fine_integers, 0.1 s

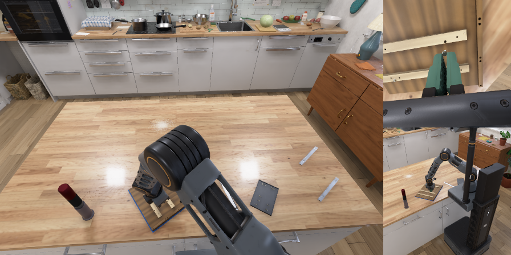R 404 258 76, 14 -20 -97, -82 -57 0, 5. Base. Camera 23 161 829, 73 -5 -68, -7 -100 0
40387,25769,7597,26604,-14012,3263,479,0,0,0

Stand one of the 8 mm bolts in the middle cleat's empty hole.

40407,26075,7588,26642,-14016,3251,48,1,1,-3
